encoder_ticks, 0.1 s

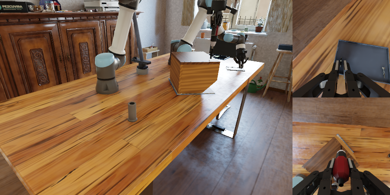R joints 23 18 64 82 90 20, 576 -51 379, 0 0 -100, 6 -100 0, 30. L joints -53 28 110 128 59 -109, 583 679 30, 32 -43 -84, -80 -59 0, 10. Camera 989 -1130 489, -58 69 -43, 76 64 1
2315,2254,2779,2987,3073,2278,30,1449,2362,3300,3499,2716,807,10

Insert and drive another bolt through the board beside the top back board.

2315,2254,2778,2986,3074,2278,20,1450,2361,3302,3501,2715,808,10
